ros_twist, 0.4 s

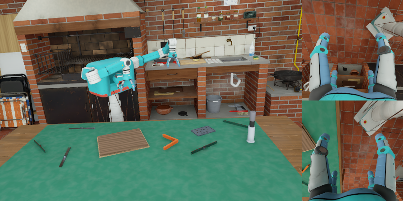R 381 -119 1018, 0 0 -100, 3 100 0, 126, tips 0 -73 123, 72 0 123, 0 72 123, -72 0 123. L 435 420 1113, -1 -1 -100, -2 -100 1, 126, tips 0 73 123, 73 0 123, 0 -73 123, -73 0 123. Base. Camera 1796 -1305 1543, -66 67 -33, 73 68 -7

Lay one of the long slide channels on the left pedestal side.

right_twist: {linear: {x: -0.021, y: -0.050, z: 0.001}, angular: {x: 0.00, y: 0.00, z: -0.12}}
right_gripper: {position: 0.126}
right_thumb: {thumb_x: 0.000, thumb_y: 0.000, thumb_z: 0.000}
right_index: {index_x: 0.000, index_y: 0.000, index_z: 0.000}
right_middle: {middle_x: 0.000, middle_y: 0.000, middle_z: 0.000}
right_ring: {ring_x: 0.000, ring_y: 0.000, ring_z: 0.000}
left_twist: {linear: {x: 0.046, y: -0.058, z: 0.001}, angular: {x: -0.01, y: -0.01, z: -0.12}}
left_gripper: {position: 0.126}
left_thumb: {thumb_x: 0.000, thumb_y: 0.000, thumb_z: 0.000}
left_index: {index_x: 0.000, index_y: 0.000, index_z: 0.000}
left_middle: {middle_x: 0.000, middle_y: 0.000, middle_z: 0.000}
left_ring: {ring_x: 0.000, ring_y: 0.000, ring_z: 0.000}
cmd_vel: {linear: {x: 0.199, y: 0.000}, angular: {z: -0.127}}
